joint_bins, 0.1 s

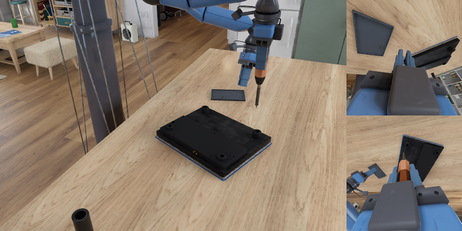R joints -18 43 57 5 -99 8, 642 -17 295, -1 8 -100, 19 -98 -8, 31. L joints 11 13 65 22 -85 29, 497 211 97, -1 -40 -92, 69 -67 28, 9. Torso joints 840. Base. Camera 923 -855 638, -51 69 -52, 82 58 -4

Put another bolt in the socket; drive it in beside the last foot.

128 128 129 124 127 127 0 122 121 141 116 125 103 26 128 128 128 128
